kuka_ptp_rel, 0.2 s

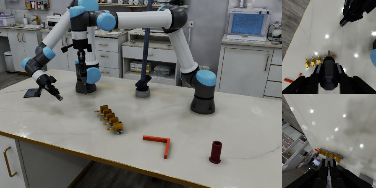R joints -41 -2 137 99 45 6, 441 -348 112, 14 81 -57, -84 -21 -51, 3. L joints 47 27 63 90 90 -10, 427 -174 302, 0 0 -100, -84 -54 0, 34. Camera 1453 545 674, -86 -33 -39, -36 93 1

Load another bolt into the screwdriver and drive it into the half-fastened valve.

R: PTP_REL {A1 3.74, A2 2.44, A3 0.21, A4 -0.48, A5 -3.01, A6 6.35}
R: GRIP(0.0)
L: PTP_REL {A1 0.55, A2 0.65, A3 -1.00, A4 -0.36, A5 0.03, A6 -0.20}
L: GRIP(0.0)
